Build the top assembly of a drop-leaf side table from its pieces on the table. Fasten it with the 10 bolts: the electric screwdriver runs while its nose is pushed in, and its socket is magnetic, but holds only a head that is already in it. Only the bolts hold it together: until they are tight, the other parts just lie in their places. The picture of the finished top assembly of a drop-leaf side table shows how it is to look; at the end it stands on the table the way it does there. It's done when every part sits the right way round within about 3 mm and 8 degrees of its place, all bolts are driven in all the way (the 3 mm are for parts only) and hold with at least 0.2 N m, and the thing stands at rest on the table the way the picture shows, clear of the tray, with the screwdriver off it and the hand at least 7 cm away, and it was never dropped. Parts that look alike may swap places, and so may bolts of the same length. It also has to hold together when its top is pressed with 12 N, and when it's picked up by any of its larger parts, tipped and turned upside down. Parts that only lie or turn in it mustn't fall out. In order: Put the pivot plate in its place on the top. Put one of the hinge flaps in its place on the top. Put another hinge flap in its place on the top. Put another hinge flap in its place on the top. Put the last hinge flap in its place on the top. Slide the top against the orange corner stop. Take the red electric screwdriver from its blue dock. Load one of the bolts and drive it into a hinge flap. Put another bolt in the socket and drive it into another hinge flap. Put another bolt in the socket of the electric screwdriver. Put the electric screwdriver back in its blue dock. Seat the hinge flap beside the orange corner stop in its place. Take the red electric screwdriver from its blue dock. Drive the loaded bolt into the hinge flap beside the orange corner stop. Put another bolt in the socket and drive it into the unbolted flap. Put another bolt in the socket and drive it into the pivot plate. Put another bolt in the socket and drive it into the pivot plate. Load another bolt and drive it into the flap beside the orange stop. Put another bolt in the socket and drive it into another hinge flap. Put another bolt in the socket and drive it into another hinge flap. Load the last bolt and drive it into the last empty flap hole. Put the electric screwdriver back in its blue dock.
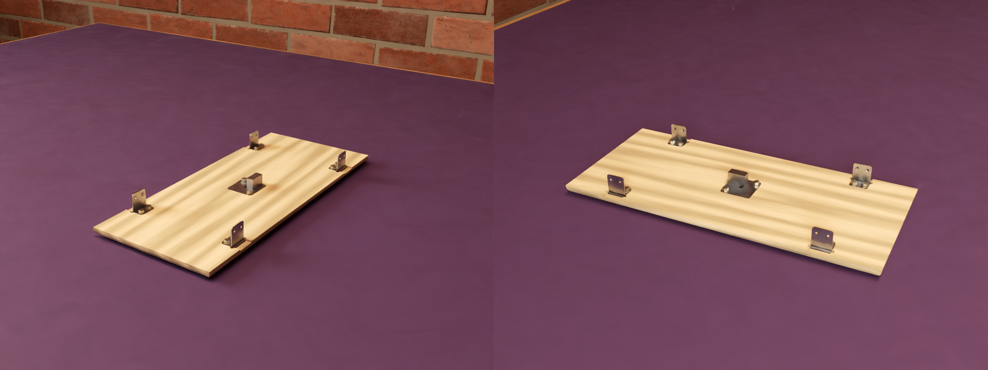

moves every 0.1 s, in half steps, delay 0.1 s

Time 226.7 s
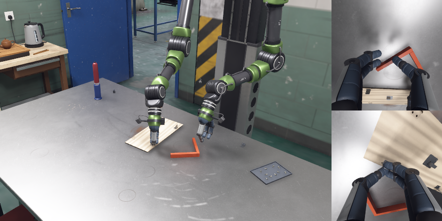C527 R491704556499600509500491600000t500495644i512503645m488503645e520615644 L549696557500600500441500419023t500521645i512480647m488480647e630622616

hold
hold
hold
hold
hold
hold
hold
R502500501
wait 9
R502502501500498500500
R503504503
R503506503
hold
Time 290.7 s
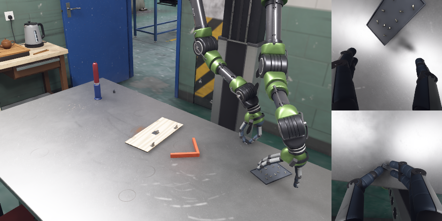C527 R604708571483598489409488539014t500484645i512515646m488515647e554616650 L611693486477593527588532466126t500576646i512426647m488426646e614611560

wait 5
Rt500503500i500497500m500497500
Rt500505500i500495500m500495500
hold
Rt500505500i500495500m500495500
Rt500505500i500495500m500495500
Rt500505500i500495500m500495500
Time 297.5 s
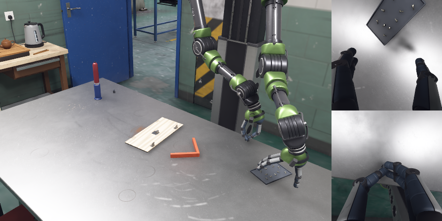C527 R604705571483598489409488539000t500496644i512504646m488503645e553617652 L611693486477593527588532466126t500576646i512426647m488426646e614611560

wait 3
R496494502
R482484503500504500500
R463474503501508498500
R435468502501514498500
R411468503501520498500
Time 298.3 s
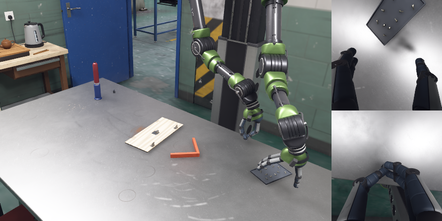C527 R601702571483598490410489541000t500496644i512504645m488503645e551618653 L611693486477593527588532466126t500576646i512426647m488426646e614611560

R392470503501526498500
R380474503504528498500
R374478503504530498500
R371482503504532498500
R369482506503532500500
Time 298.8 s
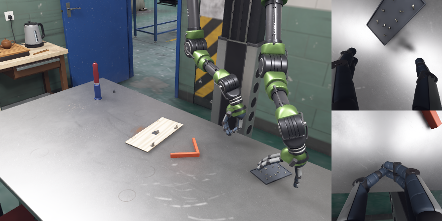C527 R579697571484599495418489556000t500496644i512504645m488503645e542621661 L611693486477593527588532466126t500576646i512426647m488426646e614611560

R366480507503532500500
R362482508503532500500
R362486508503532500500
R363490507503532500500
R364494505503532500500
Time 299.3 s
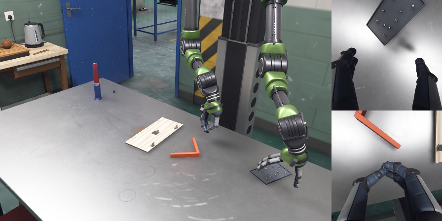C527 R552694572485599501432489573000t500496644i512504645m488503645e536622668 L611693486477593527588532466126t500576646i512426647m488426646e614611560

R368498503503532500500
R370498505503530500500
R370500505503530500500
R367500505503532500500
R367502505503532500500
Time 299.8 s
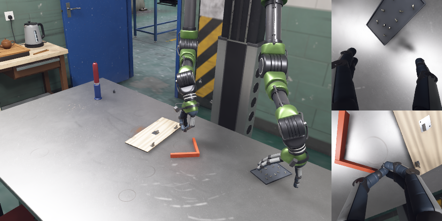C527 R525693572487599506449488585000t500496644i512504645m488503645e533623669 L611693486477593527588532466126t500576646i512426647m488426646e614611560

R367504505503532500500
R369506506504532498500
R370506505504532498500
R370508505504532498500
R368508503503530500500
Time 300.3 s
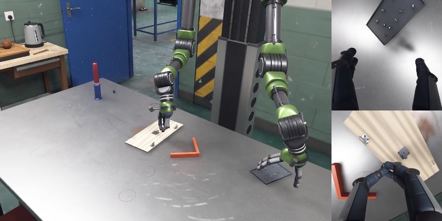C527 R499695573491599511469486594000t500496644i512504645m488503645e529622664 L611693486477593527588532466126t500576646i512426647m488426646e614611560

R368510503503530500500
R373510505503530500500
R385516505503526500500
R405522503503522500500
R432526503502516501500
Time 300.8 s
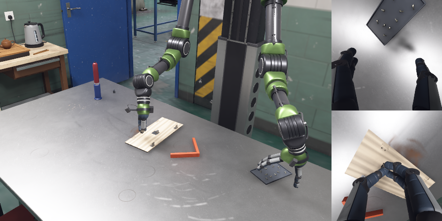C527 R474697573494599515489484598000t500496644i512504645m488503645e519619655 L611693486477593527588532466126t500576646i512426647m488426646e614611560

R456530502
R476528503
R489526504499502502500
hold
hold
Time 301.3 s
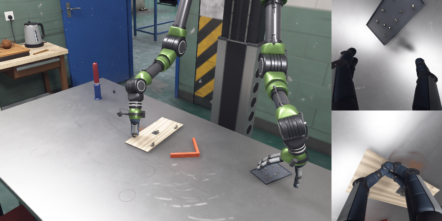C527 R466703573495599516494484599000t500496644i512504645m488503645e513616650 L611693486477593527588532466126t500576646i512426647m488426646e614611560

hold
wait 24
R500500503
R497502503501502496500
R497506503500504494500
R497506503
